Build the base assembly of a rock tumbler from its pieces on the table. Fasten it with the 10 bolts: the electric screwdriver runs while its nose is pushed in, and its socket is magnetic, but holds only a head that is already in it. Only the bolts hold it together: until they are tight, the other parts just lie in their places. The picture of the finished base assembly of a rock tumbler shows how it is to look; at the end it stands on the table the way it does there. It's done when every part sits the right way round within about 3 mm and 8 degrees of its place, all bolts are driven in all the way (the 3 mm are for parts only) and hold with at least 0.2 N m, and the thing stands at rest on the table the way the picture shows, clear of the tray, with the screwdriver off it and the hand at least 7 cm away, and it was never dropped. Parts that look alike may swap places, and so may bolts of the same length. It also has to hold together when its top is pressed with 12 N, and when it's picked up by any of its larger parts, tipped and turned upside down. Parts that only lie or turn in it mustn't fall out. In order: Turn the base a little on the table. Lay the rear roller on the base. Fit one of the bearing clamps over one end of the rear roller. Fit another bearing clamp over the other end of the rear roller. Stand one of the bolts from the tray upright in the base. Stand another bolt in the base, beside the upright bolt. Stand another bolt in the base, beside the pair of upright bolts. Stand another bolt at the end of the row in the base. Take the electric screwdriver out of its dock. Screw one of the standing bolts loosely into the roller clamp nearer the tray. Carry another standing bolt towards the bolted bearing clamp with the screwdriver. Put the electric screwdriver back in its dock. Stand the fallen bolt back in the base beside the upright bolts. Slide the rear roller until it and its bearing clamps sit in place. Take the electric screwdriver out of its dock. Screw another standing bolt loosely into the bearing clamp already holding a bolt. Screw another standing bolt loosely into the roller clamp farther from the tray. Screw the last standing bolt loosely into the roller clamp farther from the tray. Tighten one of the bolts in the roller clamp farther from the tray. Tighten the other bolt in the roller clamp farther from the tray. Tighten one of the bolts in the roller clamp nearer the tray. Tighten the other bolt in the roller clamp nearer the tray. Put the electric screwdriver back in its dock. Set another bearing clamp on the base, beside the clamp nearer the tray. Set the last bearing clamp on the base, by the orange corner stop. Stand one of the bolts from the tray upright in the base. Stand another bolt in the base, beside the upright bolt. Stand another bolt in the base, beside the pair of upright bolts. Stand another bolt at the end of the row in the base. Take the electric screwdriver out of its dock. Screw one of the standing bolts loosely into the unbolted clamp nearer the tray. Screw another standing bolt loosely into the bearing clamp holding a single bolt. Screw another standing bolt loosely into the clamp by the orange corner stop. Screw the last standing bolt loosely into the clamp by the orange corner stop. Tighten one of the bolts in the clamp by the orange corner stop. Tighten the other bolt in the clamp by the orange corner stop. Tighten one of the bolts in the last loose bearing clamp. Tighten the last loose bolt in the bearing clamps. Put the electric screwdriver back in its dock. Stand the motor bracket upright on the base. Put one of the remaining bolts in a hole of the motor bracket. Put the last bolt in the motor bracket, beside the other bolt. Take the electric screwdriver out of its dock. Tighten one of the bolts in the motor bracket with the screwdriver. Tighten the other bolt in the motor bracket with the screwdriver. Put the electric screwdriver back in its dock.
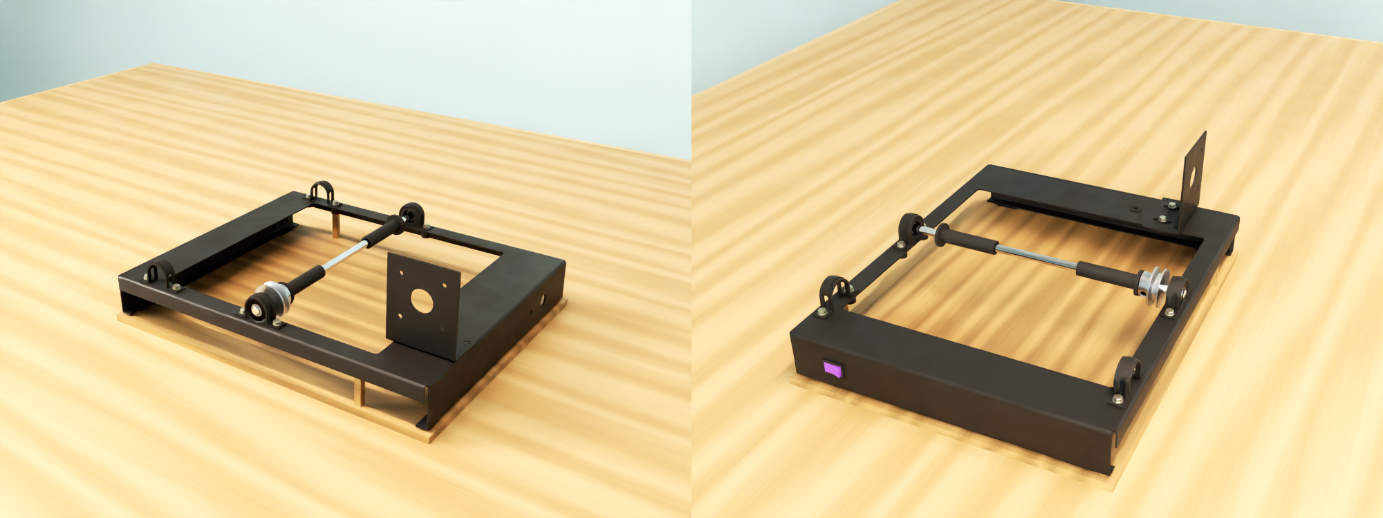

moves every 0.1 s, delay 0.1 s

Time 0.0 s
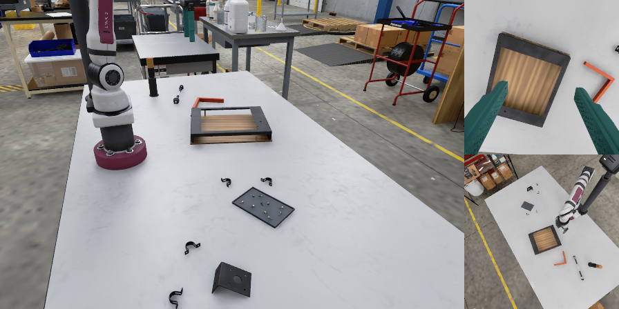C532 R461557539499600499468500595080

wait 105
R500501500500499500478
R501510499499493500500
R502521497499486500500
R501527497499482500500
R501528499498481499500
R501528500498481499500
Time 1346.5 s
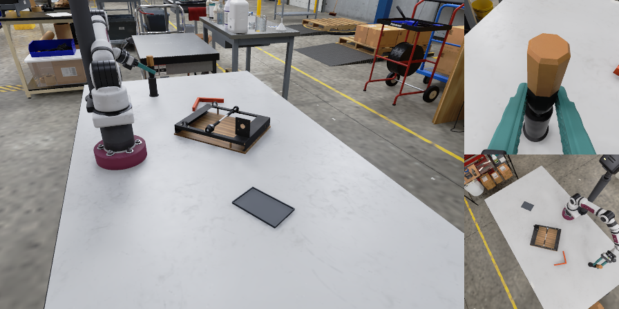C532 R403615631569556546556500417030

R500503500
hold
hold
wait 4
R501501500500500500520
hold
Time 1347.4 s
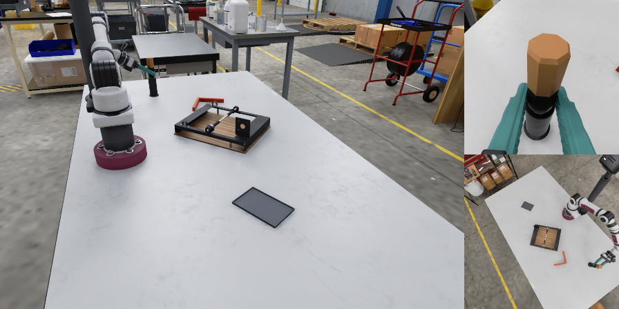C532 R402616632569556547556501417030

hold
R501501500
hold
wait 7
R500497500
R500484500
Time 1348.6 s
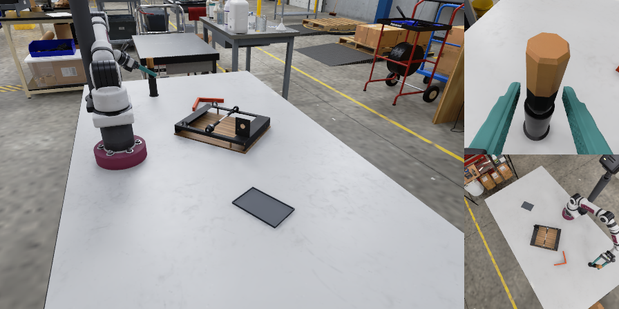C532 R403617632569556547556501417050

R500469500
R500462500
R500462500
R500465500
R500469500
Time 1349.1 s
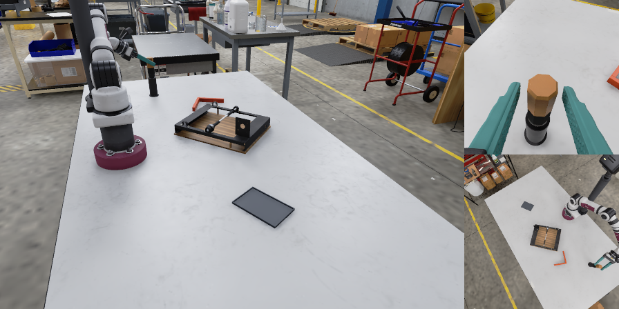C532 R402604632568556547556501417050

R500474500
R501479500
R501484500
R500488500
R500493500
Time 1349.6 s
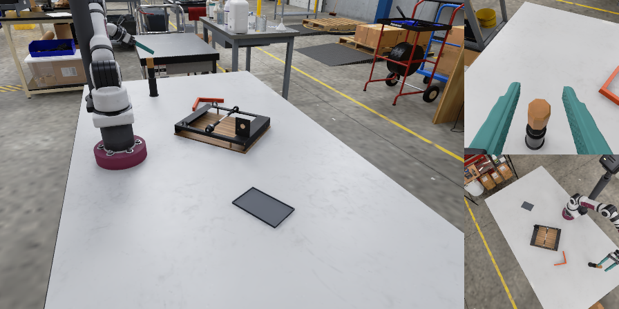C532 R403589632568556547556501417050

hold
hold
hold
hold
hold
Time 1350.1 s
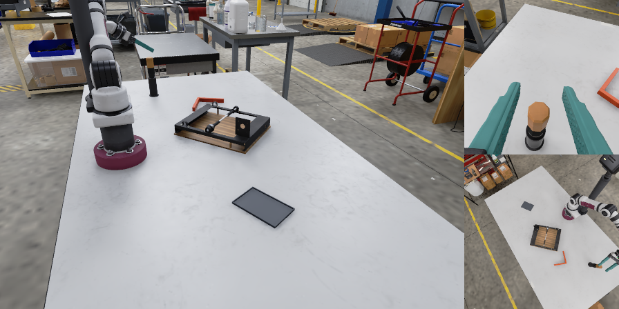C532 R403587632569556547556501417050

hold
hold
hold
hold
hold
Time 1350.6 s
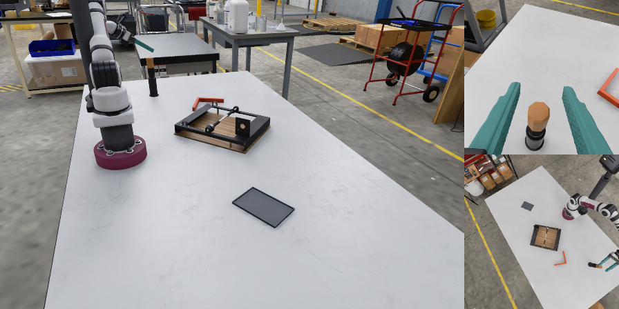C532 R403587632569556547556501417050

done
